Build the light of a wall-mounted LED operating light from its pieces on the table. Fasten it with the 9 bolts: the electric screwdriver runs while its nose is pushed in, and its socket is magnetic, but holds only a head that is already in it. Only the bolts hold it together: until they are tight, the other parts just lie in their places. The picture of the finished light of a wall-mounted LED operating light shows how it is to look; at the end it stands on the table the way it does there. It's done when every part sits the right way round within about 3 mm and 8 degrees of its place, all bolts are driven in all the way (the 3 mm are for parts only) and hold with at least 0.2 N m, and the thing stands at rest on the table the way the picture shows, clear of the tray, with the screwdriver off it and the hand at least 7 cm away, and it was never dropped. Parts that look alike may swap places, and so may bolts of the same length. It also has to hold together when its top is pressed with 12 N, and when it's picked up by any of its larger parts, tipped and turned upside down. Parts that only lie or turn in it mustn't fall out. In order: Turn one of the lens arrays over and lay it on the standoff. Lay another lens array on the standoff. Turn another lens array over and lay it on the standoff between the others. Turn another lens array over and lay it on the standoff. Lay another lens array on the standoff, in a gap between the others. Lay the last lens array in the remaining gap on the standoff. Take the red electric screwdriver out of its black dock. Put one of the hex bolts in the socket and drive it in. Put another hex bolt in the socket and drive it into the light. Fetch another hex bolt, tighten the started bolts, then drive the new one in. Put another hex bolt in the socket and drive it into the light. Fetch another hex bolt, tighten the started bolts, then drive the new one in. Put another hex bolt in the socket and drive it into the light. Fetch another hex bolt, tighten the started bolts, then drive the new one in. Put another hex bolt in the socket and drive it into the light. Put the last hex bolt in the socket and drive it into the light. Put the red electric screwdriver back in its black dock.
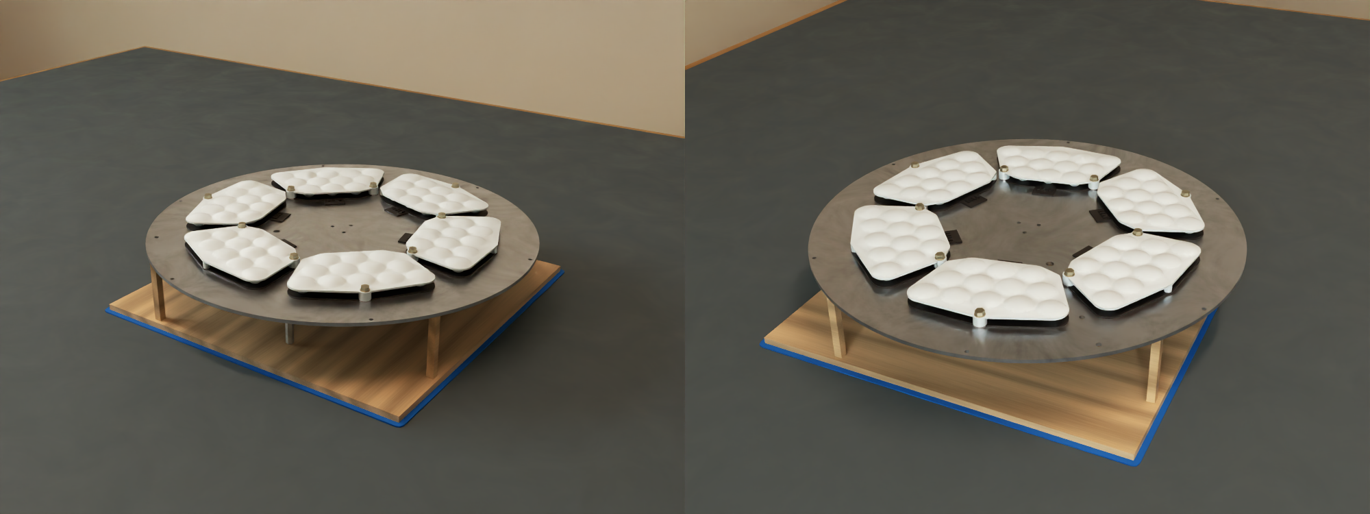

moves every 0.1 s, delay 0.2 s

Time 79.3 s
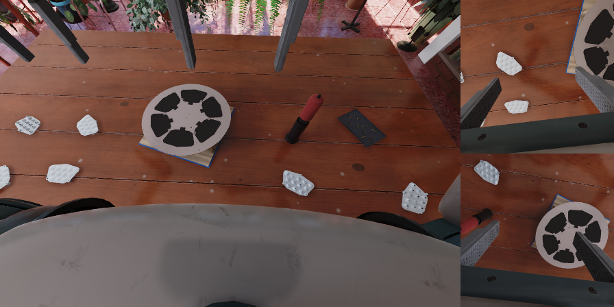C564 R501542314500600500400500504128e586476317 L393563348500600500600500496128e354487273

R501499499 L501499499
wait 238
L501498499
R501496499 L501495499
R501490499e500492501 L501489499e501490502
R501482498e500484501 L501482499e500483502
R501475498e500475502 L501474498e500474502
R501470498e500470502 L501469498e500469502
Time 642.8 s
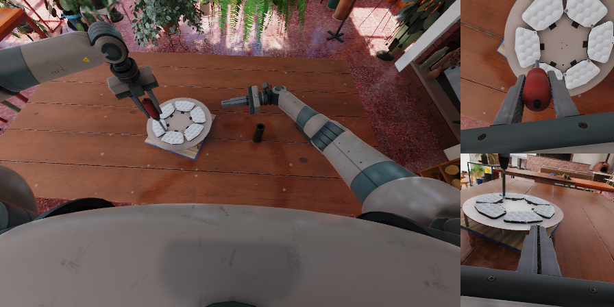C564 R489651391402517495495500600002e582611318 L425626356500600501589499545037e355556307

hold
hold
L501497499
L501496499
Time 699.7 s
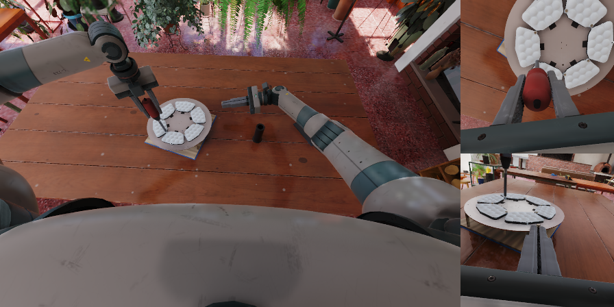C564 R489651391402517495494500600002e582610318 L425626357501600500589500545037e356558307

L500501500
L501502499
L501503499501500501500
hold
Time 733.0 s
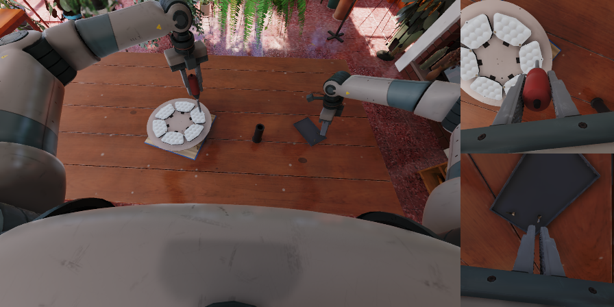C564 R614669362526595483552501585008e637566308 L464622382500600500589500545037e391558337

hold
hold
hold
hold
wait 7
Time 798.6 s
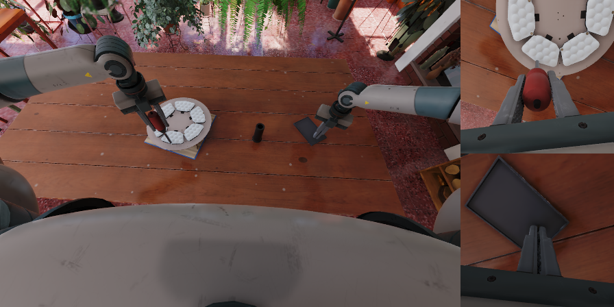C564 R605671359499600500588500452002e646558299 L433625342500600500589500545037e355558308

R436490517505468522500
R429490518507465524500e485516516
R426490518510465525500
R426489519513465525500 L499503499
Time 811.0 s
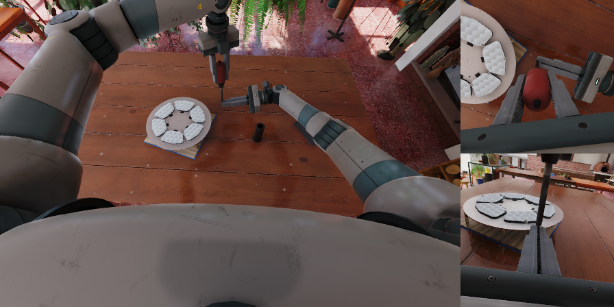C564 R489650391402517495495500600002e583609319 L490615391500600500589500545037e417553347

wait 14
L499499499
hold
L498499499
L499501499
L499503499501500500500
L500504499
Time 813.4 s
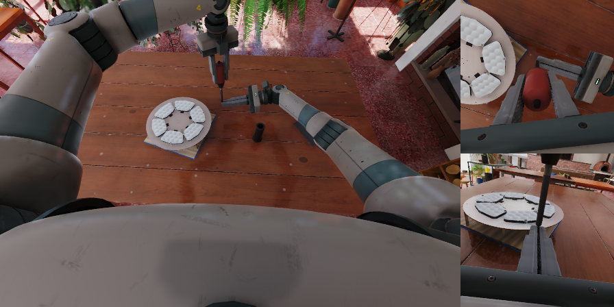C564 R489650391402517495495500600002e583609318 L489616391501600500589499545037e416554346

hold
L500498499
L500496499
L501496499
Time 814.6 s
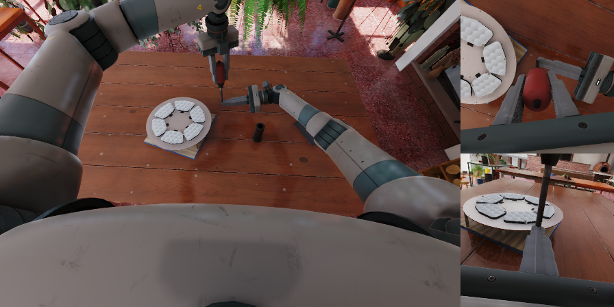C564 R489649391402517495495500600000e583609318 L489615391500600500589500545037e417553347

hold
hold
hold
hold
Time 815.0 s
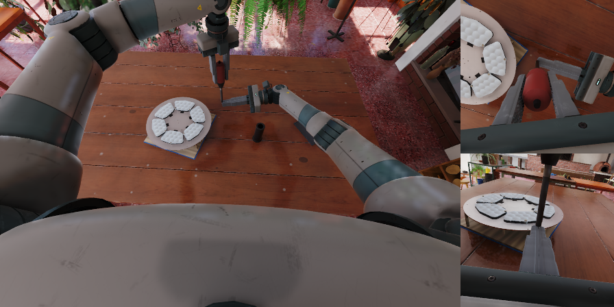C564 R489649391402517495495500600000e583609319 L489615391500600500589500545037e417553347

hold
hold
hold
hold
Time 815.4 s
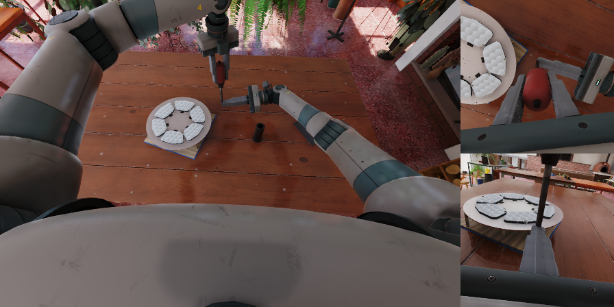C564 R489649391402517495495500600000e583609318 L489615391500600500589500545037e417553347

hold
hold
hold
hold
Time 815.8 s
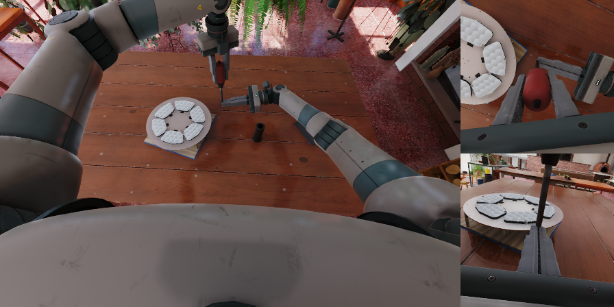C564 R489650391402517495495500600000e583609318 L489615391500600500589500545037e417553347

hold
hold
hold
hold
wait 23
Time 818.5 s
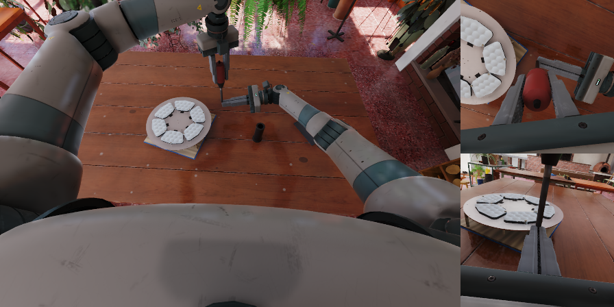C564 R489649391402517495495500600001e583609318 L489615391500600500589500545037e417553347

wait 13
R500499498500500500514
R500499498500500500508
hold
L500498499
hold
hold
R500498499
hold
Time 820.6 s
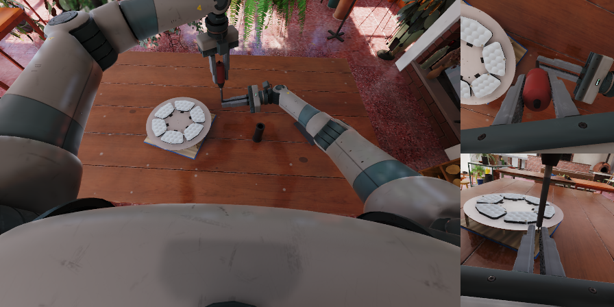C564 R489650391402517495495500600009e583609318 L489616391500600501589500545037e416553346

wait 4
L500497498
R503499498 L500495498
R508497498501500500540 L498492498
R518493499501500500540 L494487498
R526487499500500500540 L487485498
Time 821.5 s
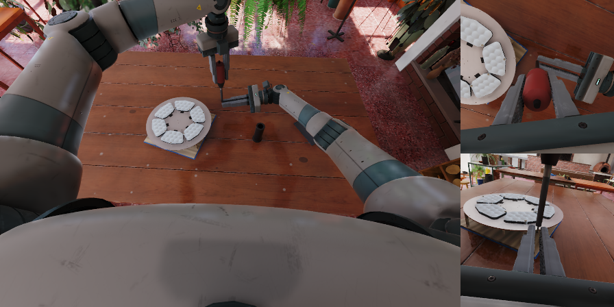C564 R490649391402517495495500600008e583609318 L489615391500600501589499545037e416553346

R532482500500500500513 L475486497
R531480500 L462490497
R526483499 L448495497
R518487498 L440498497
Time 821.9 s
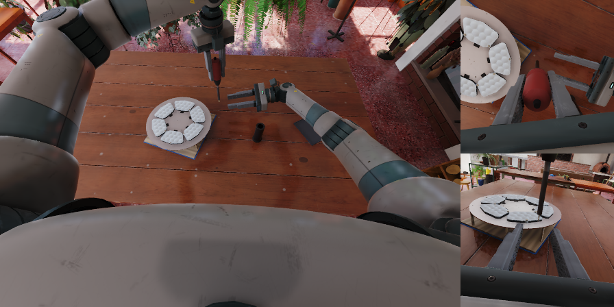C564 R496647391402517495495500600048e589608317 L486612391500600501589499545037e413551346

L436501497
L436503497
L436503497
L436502497
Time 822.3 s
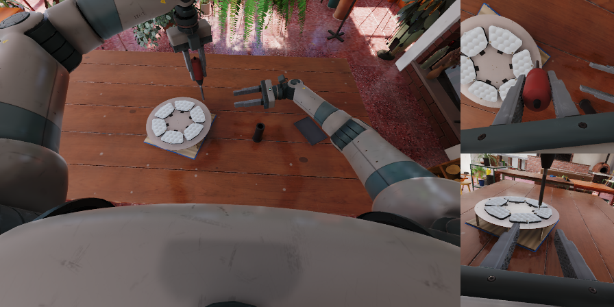C564 R504642391402517495495500600060e595606316 L466611390501600501589499545037e398551341

L436501497
L436502497e462498476
L436503497
L438504497
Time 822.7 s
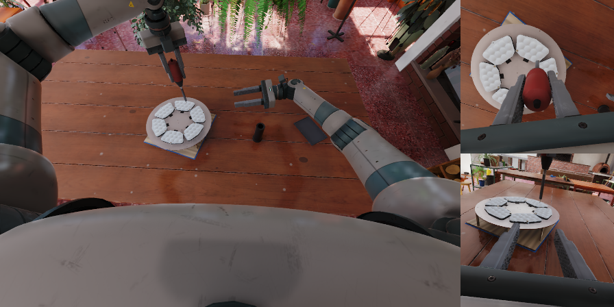C564 R504642391402517495495500600060e596606316 L445613390501600501589499545037e383552333

L442504497
L449507496
L461510497
L474512498
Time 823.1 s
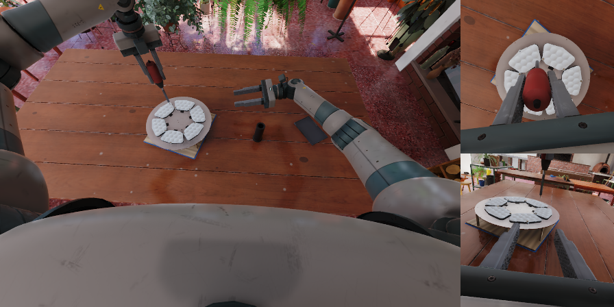C564 R504642392402517495495500600060e596606317 L427614389501600501589499545037e371551324

R501499499 L487511499
L496508499
hold
hold
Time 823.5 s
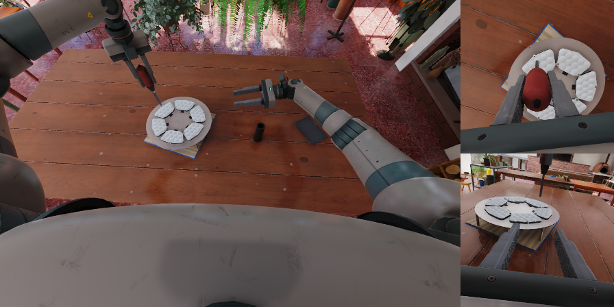C564 R504642392402517495495500600060e596606317 L416618389501600501589499545037e366553319

hold
hold
hold
hold
hold
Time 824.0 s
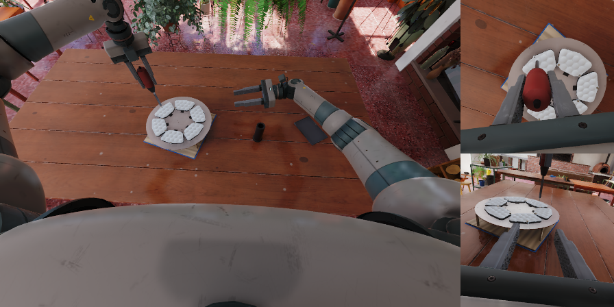C564 R504642392402517495495500600060e596606317 L416619389500600501589499545037e366553319

hold
hold
hold
hold
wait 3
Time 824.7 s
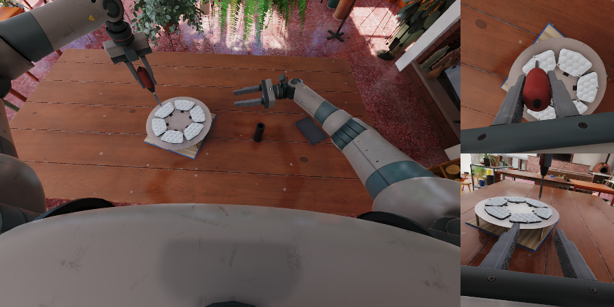C564 R504642392402517495495500600060e596606317 L416619389500600501589499545037e366553319

hold
hold
hold
hold
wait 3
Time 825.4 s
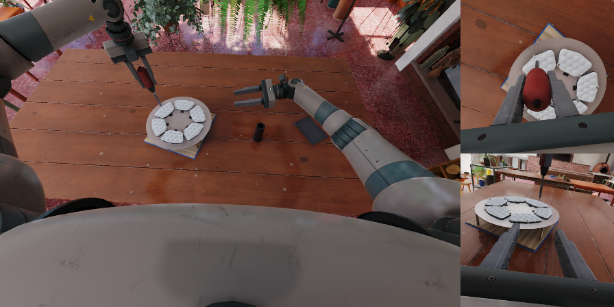C564 R504642392402517495495500600060e596606317 L416619389500600501589499545037e366553319

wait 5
L500498499
L499498500
L498499501
L496500502
L495502503500500501500
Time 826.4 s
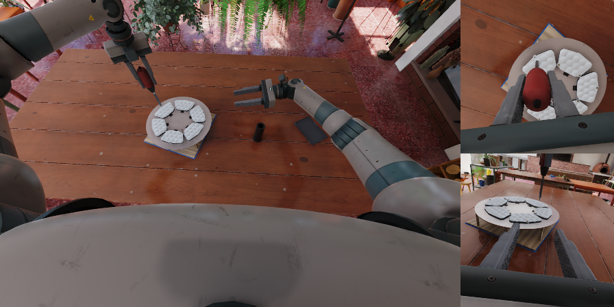C564 R504642392402517495495500600060e596606317 L416620389500600501589499545037e366553319

L496502502
L498502501
L499501500
L500501500
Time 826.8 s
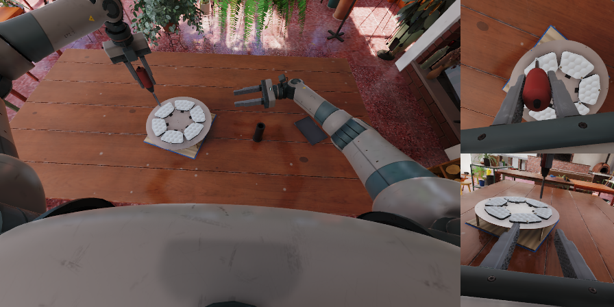C564 R504642392402517495495500600060e596606317 L414621390500600501589500545037e366554319

L500501499
hold
hold
hold
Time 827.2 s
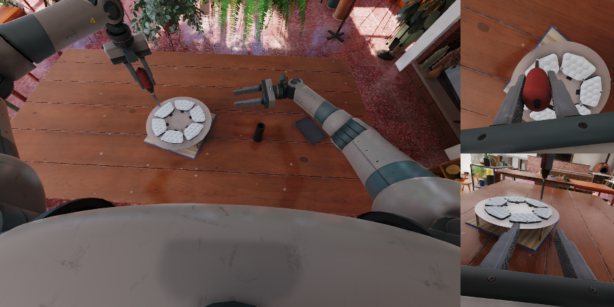C564 R504642392402517495495500600060e596606317 L414622391500600501589500545037e366554319

L501500499
hold
hold
hold
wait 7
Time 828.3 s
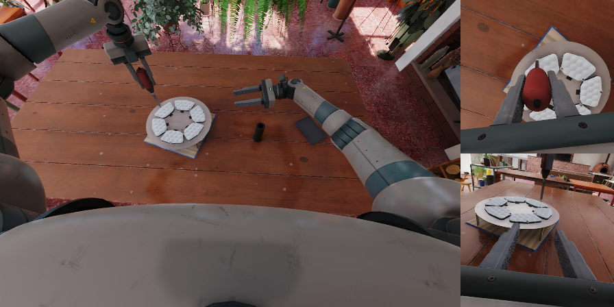C564 R504642392402517495495500600060e596606317 L413622391499600501589500545037e366554319

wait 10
L501499499
L502498499
L502497499
hold
hold
hold
L501497499
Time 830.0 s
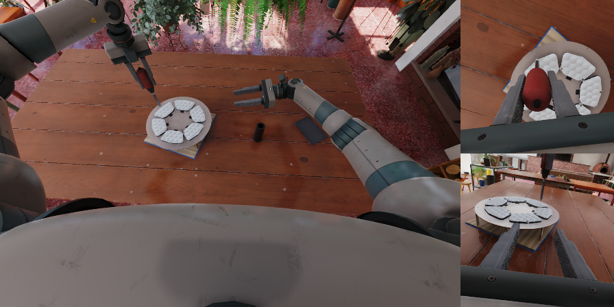C564 R504642392402517495495500600060e596606317 L414622391499600500589500545037e366554319

L501498499
hold
hold
hold
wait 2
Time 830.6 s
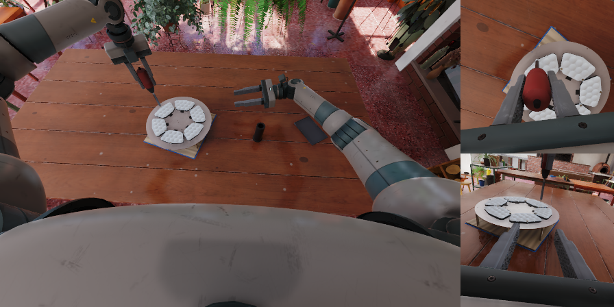C564 R504642392402517495495500600060e596606317 L414622391500600501589500545037e366554319

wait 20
L501498499
L500499499
hold
L501499498
hold
hold
L501498499
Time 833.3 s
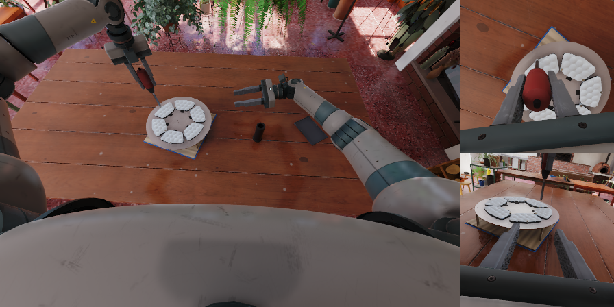C564 R504642392402517495495500600060e596606317 L414622391500600501589500545037e366554319

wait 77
L501499499
hold
L501500499
L501501499
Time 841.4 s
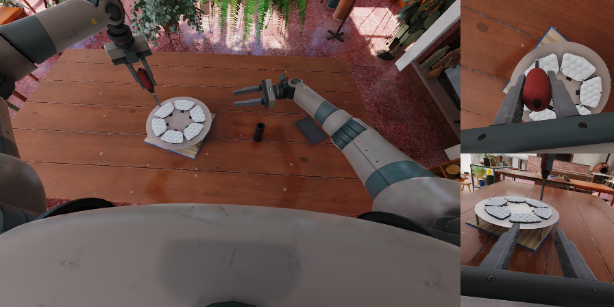C564 R504642392402517495495500600060e596606317 L414623391500600501589500545037e366554319

L501501499
L501501499
hold
hold
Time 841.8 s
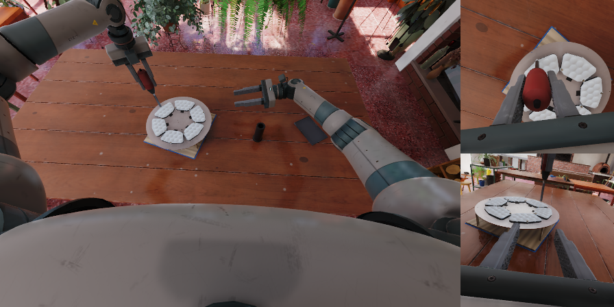C564 R504642392402517495495500600060e596606317 L414624391500600501589500545037e366555319

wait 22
L500500499
L500502499
L501504499
L501505499500500500500
L501505499
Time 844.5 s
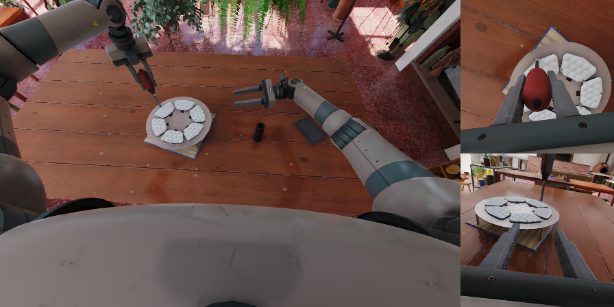C564 R504642392402517495495500600060e596606317 L414624391500600501589500545037e366555320

hold
L501504498
hold
hold
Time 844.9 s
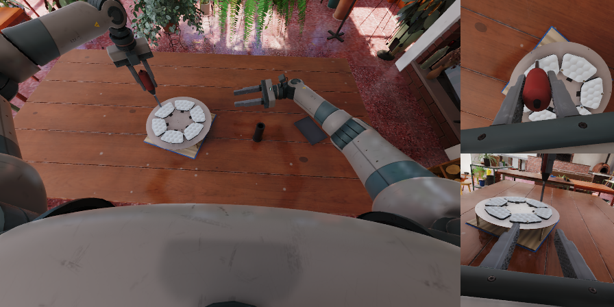C564 R504642392402517495495500600060e596606317 L414625391500600500589500545037e367556320

hold
L500504499
hold
hold
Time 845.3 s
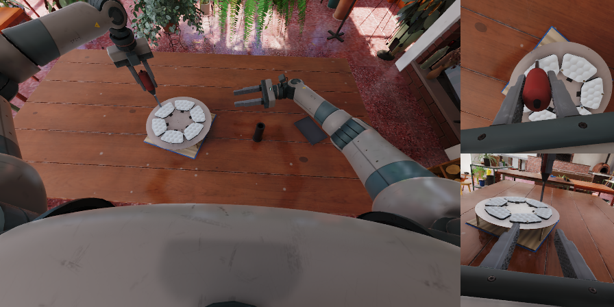C564 R504642392402517495495500600060e595606317 L414625391499600501589500545037e366556320

hold
hold
L500504498
hold
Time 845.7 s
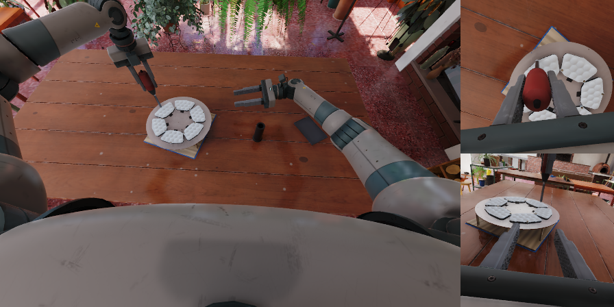C564 R504642392402517495495500600060e595606317 L414625391500600500589500545037e367556320

L501504499
hold
L501504499
hold
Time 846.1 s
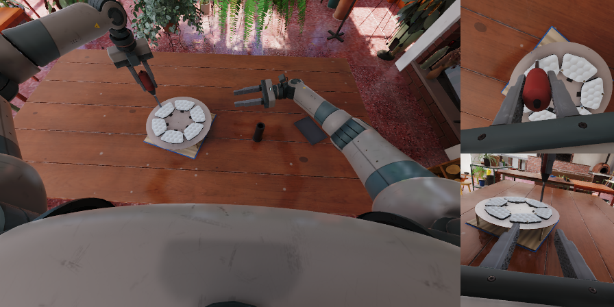C564 R504642392402517495495500600060e595606317 L414625391500600500589500545037e366556320

hold
hold
hold
hold
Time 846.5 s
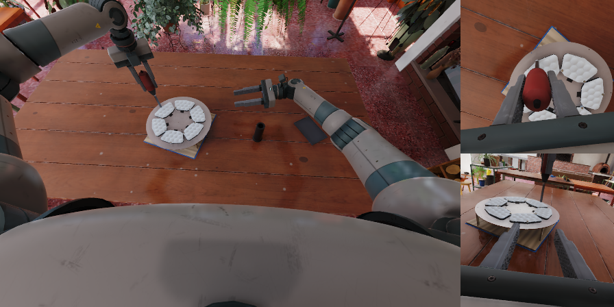C564 R504642392402517495495500600060e595606317 L414625391499600500589500545037e367556320

hold
hold
L500504499
hold
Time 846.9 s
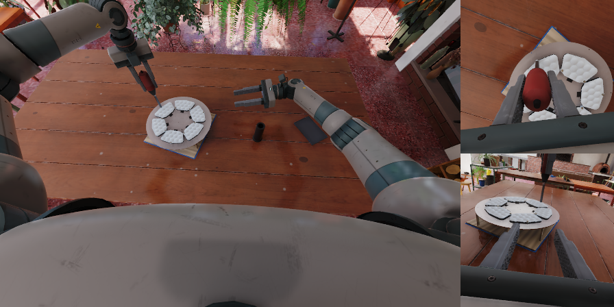C564 R504642392402517495495500600060e595606317 L414625391499600500589500545037e367556320

hold
hold
L501504498
hold
